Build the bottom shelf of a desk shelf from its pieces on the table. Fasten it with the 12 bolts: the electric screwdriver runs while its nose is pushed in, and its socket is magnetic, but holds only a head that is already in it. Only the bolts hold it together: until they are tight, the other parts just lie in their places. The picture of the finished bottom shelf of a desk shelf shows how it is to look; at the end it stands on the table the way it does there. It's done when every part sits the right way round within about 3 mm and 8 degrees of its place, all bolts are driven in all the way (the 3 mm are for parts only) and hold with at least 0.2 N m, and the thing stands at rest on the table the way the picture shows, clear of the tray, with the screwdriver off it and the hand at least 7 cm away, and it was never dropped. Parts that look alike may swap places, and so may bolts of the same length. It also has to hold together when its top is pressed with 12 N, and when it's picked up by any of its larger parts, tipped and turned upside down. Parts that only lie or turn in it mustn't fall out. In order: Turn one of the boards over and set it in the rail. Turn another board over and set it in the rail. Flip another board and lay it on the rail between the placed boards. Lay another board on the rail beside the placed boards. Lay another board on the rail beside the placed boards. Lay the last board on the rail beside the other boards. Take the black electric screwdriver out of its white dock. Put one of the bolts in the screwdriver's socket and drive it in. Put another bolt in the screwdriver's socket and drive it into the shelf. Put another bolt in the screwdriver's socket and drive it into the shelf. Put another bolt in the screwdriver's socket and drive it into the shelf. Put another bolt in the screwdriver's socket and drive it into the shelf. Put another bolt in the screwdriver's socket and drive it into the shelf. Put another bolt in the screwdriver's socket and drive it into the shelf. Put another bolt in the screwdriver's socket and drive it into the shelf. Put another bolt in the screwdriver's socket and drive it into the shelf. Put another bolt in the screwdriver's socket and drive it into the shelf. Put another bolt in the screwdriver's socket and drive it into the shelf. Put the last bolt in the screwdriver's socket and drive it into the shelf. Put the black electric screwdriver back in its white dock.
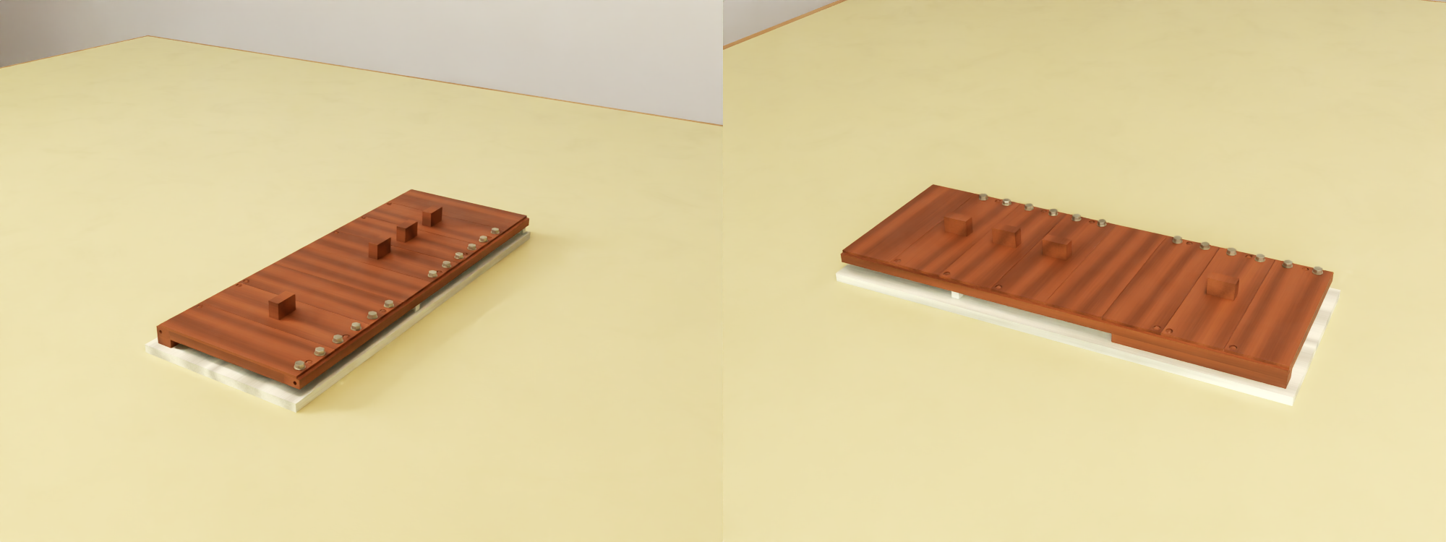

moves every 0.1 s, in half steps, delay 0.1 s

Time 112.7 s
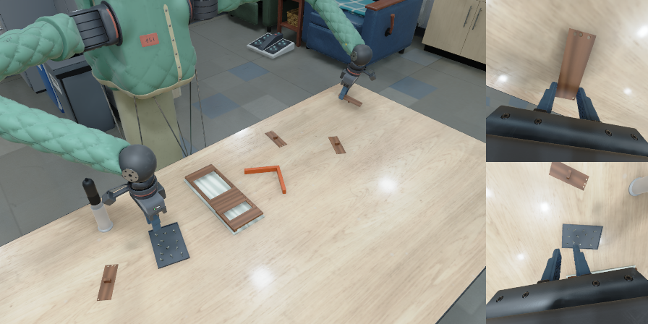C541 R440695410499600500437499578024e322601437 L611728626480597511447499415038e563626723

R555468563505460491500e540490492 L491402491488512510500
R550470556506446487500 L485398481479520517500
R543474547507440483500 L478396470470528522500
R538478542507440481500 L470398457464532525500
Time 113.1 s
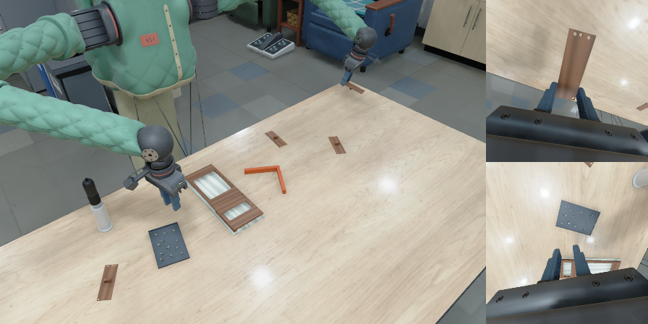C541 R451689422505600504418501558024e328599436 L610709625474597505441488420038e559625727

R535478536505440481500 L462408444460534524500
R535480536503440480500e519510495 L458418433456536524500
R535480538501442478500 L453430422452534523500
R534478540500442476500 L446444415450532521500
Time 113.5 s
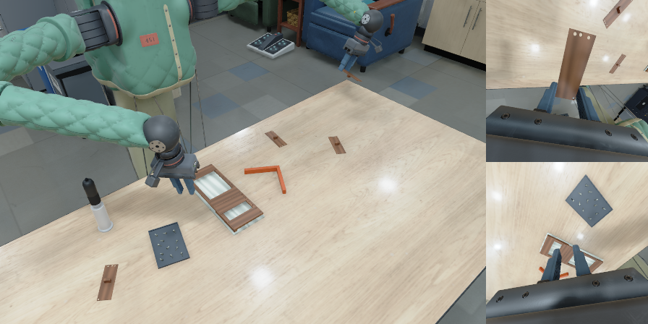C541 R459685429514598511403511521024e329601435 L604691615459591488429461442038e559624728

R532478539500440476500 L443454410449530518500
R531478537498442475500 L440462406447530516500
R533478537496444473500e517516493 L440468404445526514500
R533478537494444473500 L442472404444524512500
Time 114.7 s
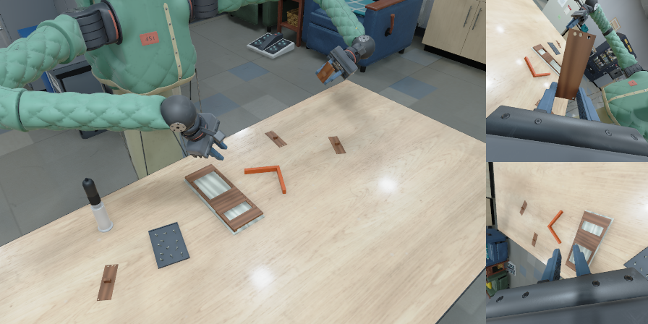C541 R484671454542584533472547417024e335612433 L568667556422527444440444557038e574625704

R535474538482452461500 L444470404437498502500e537528415
R531480537481454463500e525542496 L445476411441496503500
R532476539482454461500 L448474415447494502500e529542415
R534470540480456458500 L453476424457494504500
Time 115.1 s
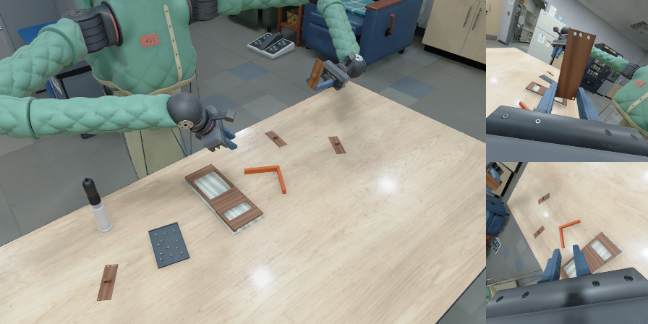C541 R493668463551576541521535409024e338620432 L556661534421495439441478578038e581631689

R532476539478458458500 L457480435467494501500
R530480539476460458500 L462488444480494501500
R532476539474460458500 L469484451488496502500e513520441
R533476537474462458500 L476488462494498501500
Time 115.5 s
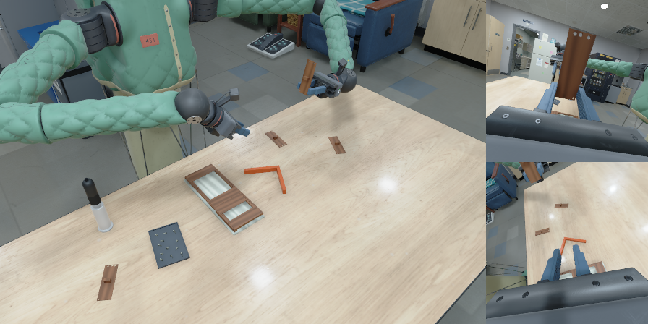C541 R500663470558567546553512416024e342626431 L548658521423479440439497579038e584637676

R533474537474462456500 L480490473
R533476537475464454500 L485496481
R533476537473466453500 L489496490
R533476537471468453500
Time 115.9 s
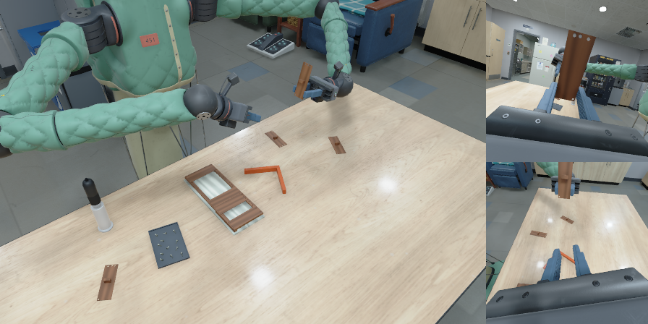C541 R507658478564557552573476436024e348634431 L543656513424476440438499578038e585639670

R532476539471470453500 L498496502
R531476537471472453500
R531476537471474453500e541552508
R531476535469476451500
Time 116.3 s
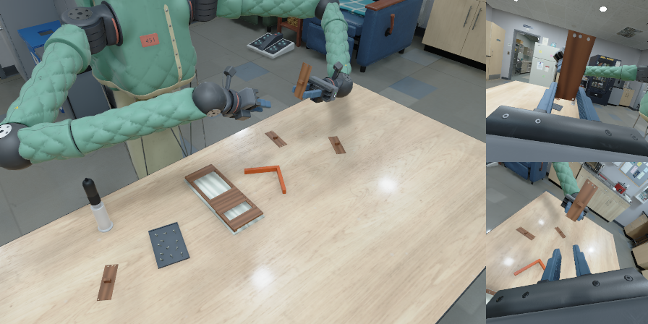C541 R515653486569546556570439464024e355645432 L543656513424476439438499578038e586639669

R533476537467476450500 L496496499498500500500
R538476542467478450500
R545474549469482451500e562554516
R550476554472484455500 L498498502
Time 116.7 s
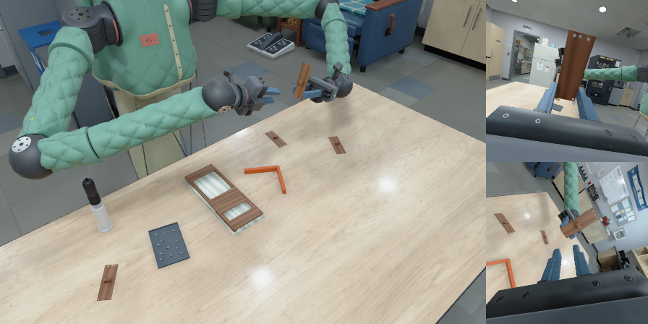C541 R523648494572534560547412493024e364655434 L543656513424476440438500578038e586639669

R550484554479490468500
R547490548489496482500
R540496541495498491500
R534502531
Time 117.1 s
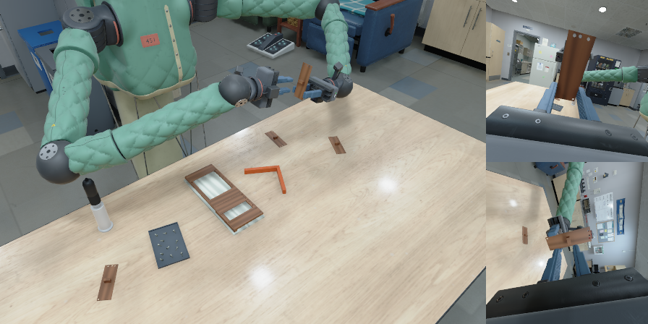C541 R536645506575525562520403514024e377661437 L543656513424475440438500578038e586639669

R523504522
R514504516e527500506
hold
hold
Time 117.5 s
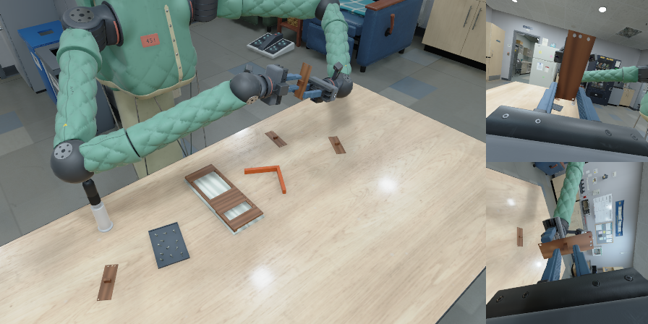C541 R542646512575524562519403515024e384661438 L543656513424476440438500578038e586639669

R496498501
hold
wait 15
R500498502
R507502507498500502500
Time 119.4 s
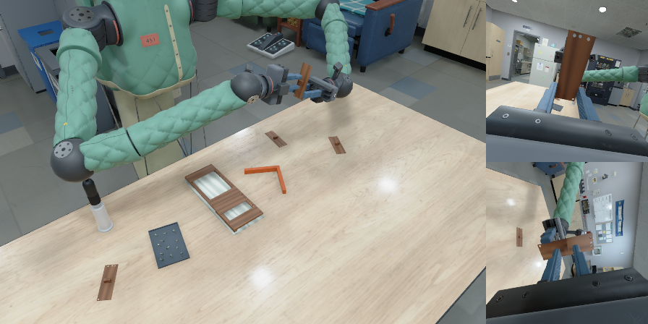C541 R542646512575524562519403515024e384660438 L543656513424476440438500578038e586639669

R512504512
R510502512500502502500
R505500507500502502500
R500496502
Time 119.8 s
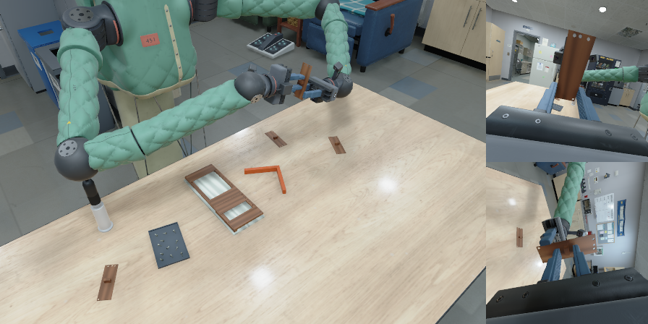C541 R544648514574526562520403516024e387659438 L543656513424476440438500578038e585639669

hold
R498496502500500500477
R498496502
hold
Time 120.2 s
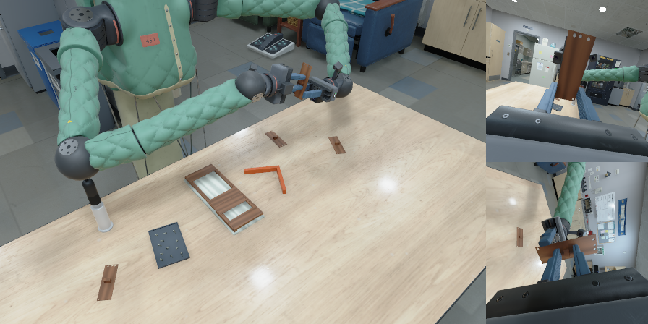C541 R545648514575526561521404516024e388659438 L543656513424476440438500578038e586639669

hold
hold
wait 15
L496496501500500500514
hold
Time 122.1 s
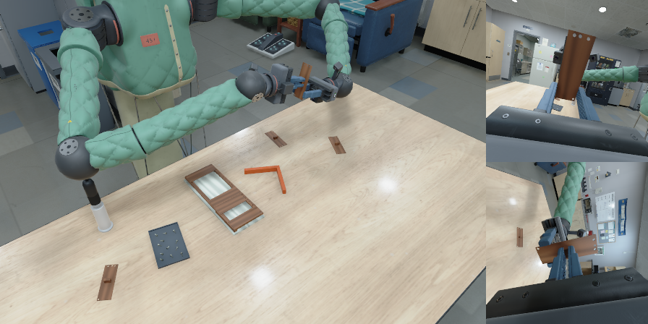C541 R545648514575526561521404516007e388659438 L543656513424476440438500578038e586639669

hold
L498498500
hold
hold
hold
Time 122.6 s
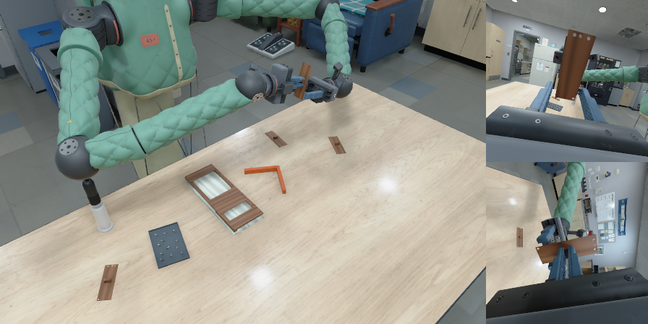C541 R545648514575526561521404516007e388659438 L543656513424475440438500578052e586639669

R485492492 L507498509
R471488479 L519502521
R455494465498500502500 L534514531503500494500
R443506451495498507500 L545526539506500489472e497488518
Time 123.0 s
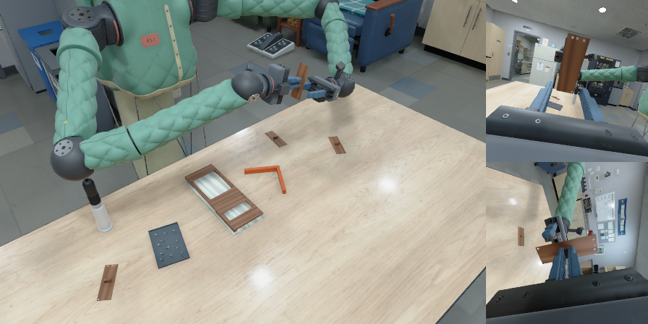C541 R541647511575527561522404516007e385659438 L546657516424476440438500578052e585639671

R434530439489498519500 L550542542510498473500
R435554433481498530500 L549554540517498456500
R439570434474498535500e464452484 L547562538522500447500
R441580434474496538500 L545566533525502443500
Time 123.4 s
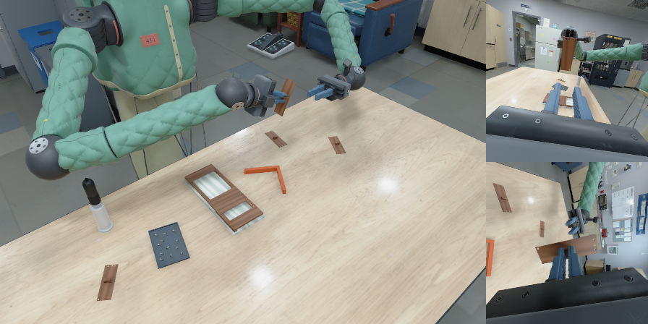C541 R528655498568544558536410526007e372655435 L557668524422500438438507578024e584634679

R445584435474498540500 L544568531525504443500e503464496
R445588435471498542500 L542570529525506443500
R443588435471498542500 L540572528525508443500
R443588437474498540500 L538574528527508445500
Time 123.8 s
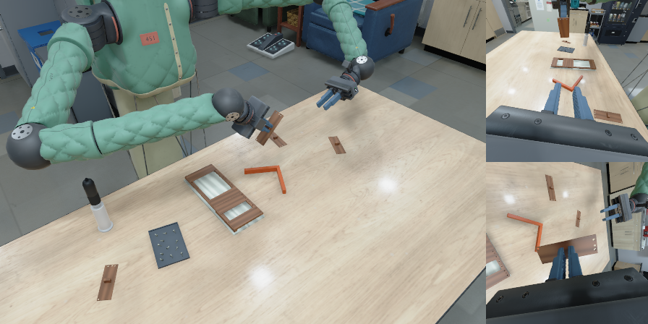C541 R517674484550572548559431542007e366644432 L567684531429543444446518582024e583626682

R445582437474498540500 L540568530527510445500e508472473
R445582435472498540500 L542566533527512443500
R445582437472498540500 L541566535529514446500
R446588441474498540500 L541570535530514448500e513480453
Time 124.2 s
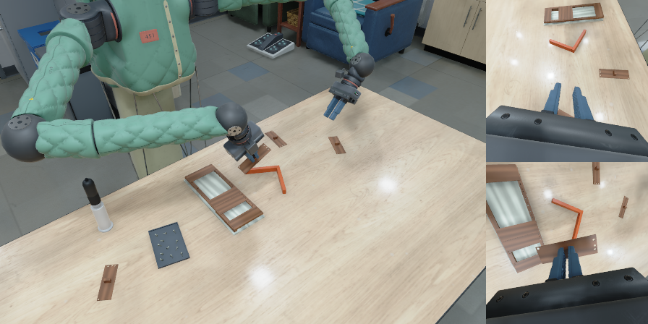C541 R505693470524591532575461554007e366637432 L576700537450577460461521590024e584620680

R454582444474498538500e546498501 L542568531532516448500
R459584451474498537500 L540568528532516448500e514478433
R465584462480498527500e544518503 L534570528532516452500
R476568472487498516500 L531556521531514458500
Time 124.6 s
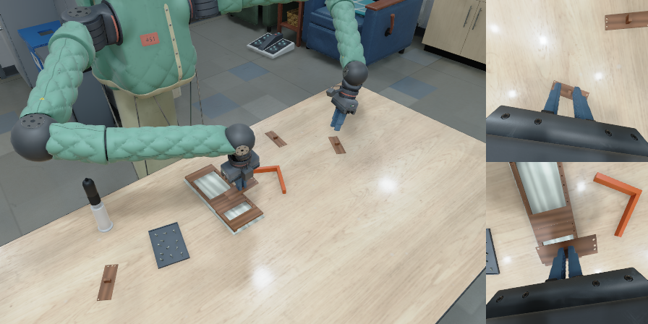C541 R495713459497599515580493559007e372637432 L586716543479596484477511597024e586617672

R484558483493498509500 L518552517525512469500
R491554495 L508548511515508480500e510524451
R496542501 L501538508508504489500
R497530504 L497528504505502495500
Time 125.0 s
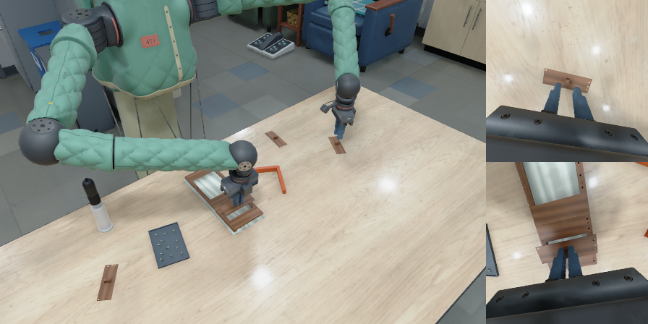C541 R493726455491599511580500560007e375640432 L590728547498600499486500599024e588616663

R500514502 L496514499
R498506500
hold
hold
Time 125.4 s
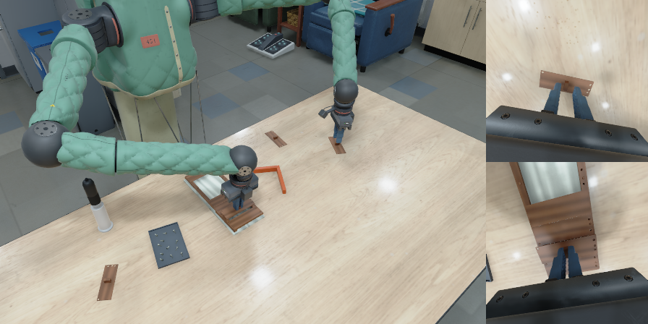C541 R493729455491599511580500560007e376642432 L590731547500600501487499599024e588618660

hold
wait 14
R498500500
R500506500502502500500
R500508500
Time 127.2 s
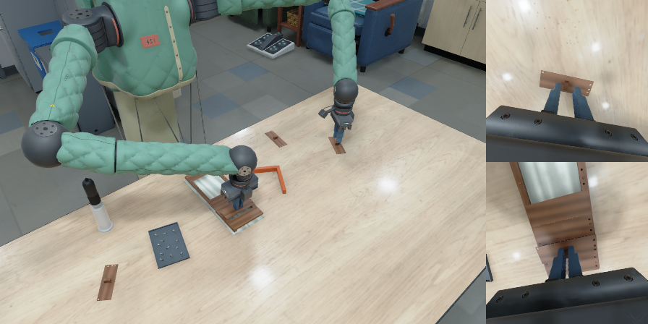C541 R493729455492599511580500560007e375642432 L590731546500600501487499599024e588618660

R498508500
R498504500
hold
R500498498
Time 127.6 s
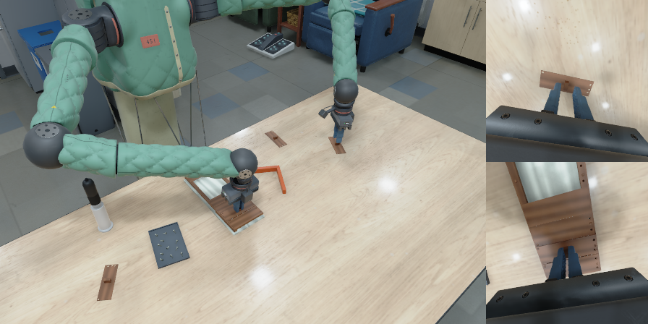C541 R493731455491599512580500559007e376643433 L590731546500600501487499599024e588618660

hold
R500498498496500497500
R500500500493500495500
R498500500489500492500
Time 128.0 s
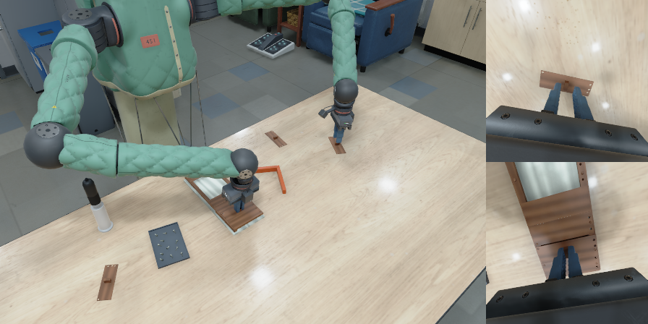C541 R494731455492599511580500559007e376643433 L590731546500600501487499599024e588618660

R498500502489500492500
R498500502491500493500
R496500501491500493500
R496500501493500495500
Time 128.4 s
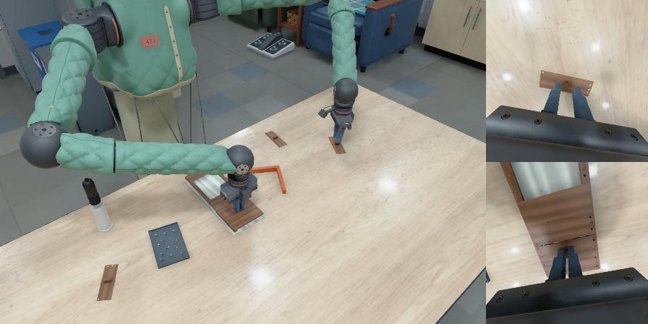C541 R493731455498600504580500559007e374643432 L590731546500600501487499599024e588618660

R498500502
R498500502
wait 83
R498500502500500500515 L500500500
L502510500500498500500
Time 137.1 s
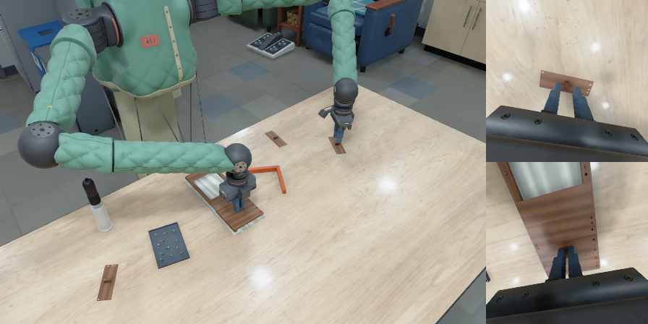C541 R493732455500600500580500560007e373643432 L590731546500600501487499599024e588618660

L502518500
L500518502
R496492499 L496514501
R496478499 L496508499
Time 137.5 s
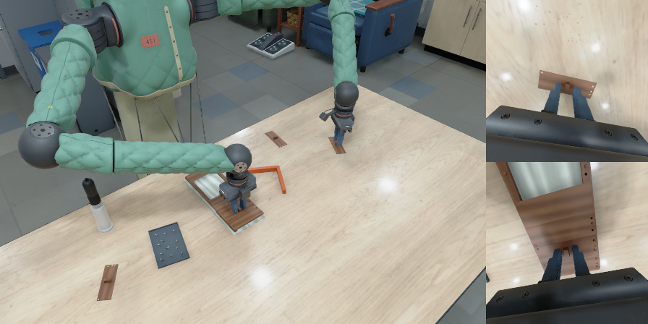C541 R493732455500600500580500560022e373643432 L591734546500600501486499599024e588620659

R498468500
R498462500 L498498500
R498462500e510484500 L498498500500500498476
R498466500
